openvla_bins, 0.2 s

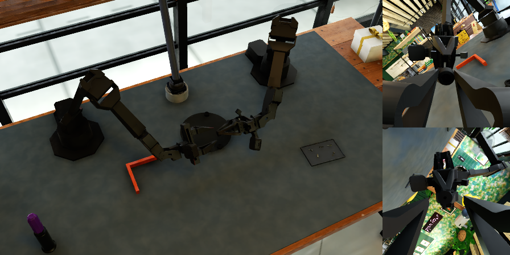R 78 29 1505, 91 -32 28, -26 -94 -23, 46. L 109 18 1518, -90 33 -27, -32 -10 94, 20. Camera 1310, 0 -65 -76

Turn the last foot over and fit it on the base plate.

105 135 116 145 126 140 251 127 124 134 123 141 132 38
